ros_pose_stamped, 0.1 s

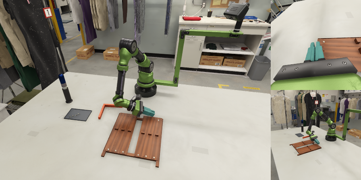R 286 94 44, -19 88 -44, 98 21 1, 6. Camera 987 174 691, -80 -21 -56, -24 97 -2
pose: {position: {x: 0.2855, y: 0.0941, z: 0.0439}, orientation: {x: -0.529, y: -0.661, z: -0.335, w: 0.412}}
gripper: {position: 0.0058}

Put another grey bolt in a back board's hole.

pose: {position: {x: 0.3024, y: 0.0957, z: 0.0399}, orientation: {x: -0.529, y: -0.661, z: -0.335, w: 0.413}}
gripper: {position: 0.0001}
